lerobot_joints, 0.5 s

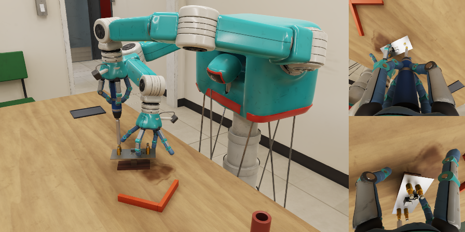R joints 72 23 -78 100 61 -77 52, 405 7 810, 17 14 -98, 75 62 22, 85, tips 0 -49 123, 92 0 112, 0 50 123, -96 0 108. L joints 105 18 -86 65 -72 83 65, 490 -23 985, -2 -2 -100, 100 -1 -2, 21, tips 0 15 120, 19 0 121, 0 -20 121, -17 0 122. Torso joints 421. Base. Camera 712 886 1315, -39 -84 -38, -91 42 1
{"right_j1.pos": 71.6, "right_j2.pos": 23.1, "right_j3.pos": -78.4, "right_j4.pos": 99.6, "right_j5.pos": 61.2, "right_j6.pos": -76.7, "right_j7.pos": 52.4, "right_grip.pos": 68, "right_thumb_x.pos": 0.0, "right_thumb_y.pos": -49.2, "right_thumb_z.pos": 123.0, "right_index_x.pos": 92.4, "right_index_y.pos": 0.0, "right_index_z.pos": 111.9, "right_middle_x.pos": 0.0, "right_middle_y.pos": 49.6, "right_middle_z.pos": 122.9, "right_ring_x.pos": -96.0, "right_ring_y.pos": 0.0, "right_ring_z.pos": 108.3, "left_j1.pos": 104.6, "left_j2.pos": 18.5, "left_j3.pos": -86.0, "left_j4.pos": 65.0, "left_j5.pos": -71.7, "left_j6.pos": 83.2, "left_j7.pos": 65.3, "left_grip.pos": 17, "left_thumb_x.pos": 0.0, "left_thumb_y.pos": 14.9, "left_thumb_z.pos": 119.9, "left_index_x.pos": 18.6, "left_index_y.pos": 0.0, "left_index_z.pos": 120.8, "left_middle_x.pos": 0.0, "left_middle_y.pos": -20.0, "left_middle_z.pos": 121.5, "left_ring_x.pos": -17.1, "left_ring_y.pos": 0.0, "left_ring_z.pos": 121.6, "t1.pos": 420.7, "forward.pos": 0.0, "left.pos": 0.0, "turn_left.pos": 0.0}

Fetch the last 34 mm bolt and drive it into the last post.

{"right_j1.pos": 71.6, "right_j2.pos": 23.1, "right_j3.pos": -78.3, "right_j4.pos": 99.3, "right_j5.pos": 61.4, "right_j6.pos": -76.6, "right_j7.pos": 52.1, "right_grip.pos": 68, "right_thumb_x.pos": 0.0, "right_thumb_y.pos": -49.5, "right_thumb_z.pos": 123.0, "right_index_x.pos": 96.0, "right_index_y.pos": 0.0, "right_index_z.pos": 108.3, "right_middle_x.pos": 0.0, "right_middle_y.pos": 50.1, "right_middle_z.pos": 122.9, "right_ring_x.pos": -95.9, "right_ring_y.pos": 0.0, "right_ring_z.pos": 108.3, "left_j1.pos": 103.1, "left_j2.pos": 17.8, "left_j3.pos": -86.9, "left_j4.pos": 64.9, "left_j5.pos": -72.4, "left_j6.pos": 81.9, "left_j7.pos": 65.2, "left_grip.pos": 5, "left_thumb_x.pos": 0.0, "left_thumb_y.pos": -9.5, "left_thumb_z.pos": 102.9, "left_index_x.pos": -19.4, "left_index_y.pos": 0.0, "left_index_z.pos": 90.8, "left_middle_x.pos": 0.0, "left_middle_y.pos": 19.1, "left_middle_z.pos": 90.5, "left_ring_x.pos": 20.9, "left_ring_y.pos": 0.0, "left_ring_z.pos": 88.6, "t1.pos": 419.9, "forward.pos": 0.0, "left.pos": 0.0, "turn_left.pos": 0.0}
